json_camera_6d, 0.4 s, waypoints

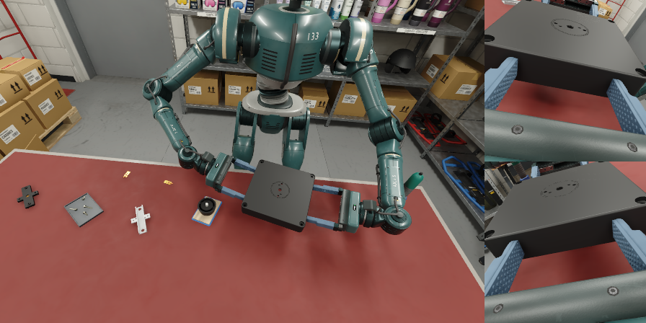R 15 67 713, 92 38 -6, -35 75 -56, 99. L 216 125 668, -92 -16 36, 35 -75 56, 100. Base. Camera 677, 5 -70 -71
{"right": {"position": [0.015, 0.067, 0.713], "rotation": [0.172, -0.539, -0.825, -0.349, 0.750, -0.562], "gripper": 0.099}, "left": {"position": [0.216, 0.125, 0.668], "rotation": [-0.179, -0.642, -0.746, 0.348, -0.750, 0.562], "gripper": 0.100}, "base": [0.000, 0.000, 0.000]}

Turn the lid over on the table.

{"right": {"position": [0.025, 0.049, 0.692], "rotation": [-0.076, -0.369, -0.926, -0.338, 0.883, -0.324], "gripper": 0.100}, "left": {"position": [0.207, 0.105, 0.651], "rotation": [-0.125, -0.380, -0.916, 0.338, -0.885, 0.321], "gripper": 0.100}, "base": [0.000, 0.000, 0.000]}
